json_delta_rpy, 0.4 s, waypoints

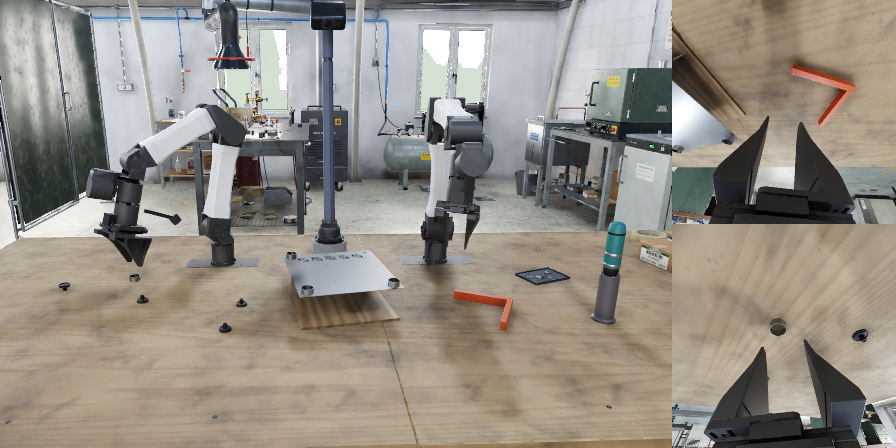R 185 -499 57, 20 -19 -96, 68 73 0, 50. L 340 278 141, 24 -12 -96, 38 92 -2, 38. Camera 1451 -45 502, -96 4 -27, 4 100 0

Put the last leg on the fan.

{"right": {"position": {"x": -4.4, "y": -5.4, "z": -19.3}, "rotation": {"roll": 0.0, "pitch": 0.0, "yaw": -0.9}}, "left": {"position": {"x": 0.2, "y": -0.2, "z": 0.1}, "rotation": {"roll": 0.0, "pitch": -0.1, "yaw": 0.0}}}
